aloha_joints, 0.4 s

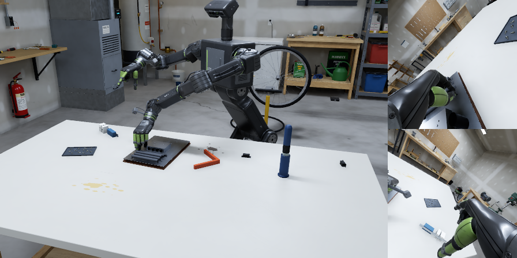R joints 44 61 -37 122 46 -61 37, 519 -240 1018, 33 9 -94, 91 24 34, 72, tips 15 -12 123, 15 106 123, 6 43 75, -10 40 66, -21 39 59. L joints 79 5 -118 65 41 -76 114, 613 95 795, 15 18 -97, -82 -52 -23, 0, tips 15 -52 122, 16 -63 124, 7 -44 65, -10 -42 58, -21 -41 53. Torso joints 421. Base. Camera 1229 1496 1476, -52 -78 -36, -83 55 0
[1.386, 0.092, -2.067, 1.132, 0.713, -1.332, 1.997, 0.00, 0.015, -0.052, 0.122, 0.016, -0.063, 0.124, 0.007, -0.044, 0.065, -0.010, -0.042, 0.058, -0.021, -0.041, 0.053, 0.768, 1.069, -0.646, 2.128, 0.796, -1.071, 0.640, 0.75, 0.015, -0.012, 0.123, 0.015, 0.106, 0.123, 0.006, 0.043, 0.075, -0.010, 0.040, 0.066, -0.021, 0.039, 0.059, 0.421, 0.000, 0.000, 0.000]

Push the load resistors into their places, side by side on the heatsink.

[1.373, 0.086, -2.069, 1.110, 0.711, -1.320, 1.993, 0.00, 0.017, -0.062, 0.118, 0.017, -0.052, 0.120, 0.007, -0.045, 0.063, -0.010, -0.043, 0.056, -0.021, -0.042, 0.052, 0.771, 1.064, -0.648, 2.122, 0.796, -1.073, 0.637, 0.75, 0.015, -0.012, 0.123, 0.015, 0.106, 0.123, 0.006, 0.043, 0.074, -0.010, 0.040, 0.066, -0.021, 0.039, 0.059, 0.421, 0.000, 0.000, 0.000]
